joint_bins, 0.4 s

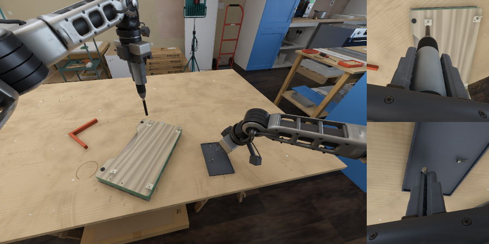R joints 72 43 -92 104 -115 62 -154, 471 -122 37, 26 22 -94, -65 76 0, 2. L joints 98 20 -82 48 -91 104 -2, 589 195 265, 0 0 -100, -50 -87 0, 32. Torso joints 367. Base. Head 4 42. Camera 124 6 487, 74 5 -67, 7 -100 0

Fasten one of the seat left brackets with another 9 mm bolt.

132 132 130 135 131 132 129 0 128 128 128 128 128 128 128 0 128 128 128 128 128 128
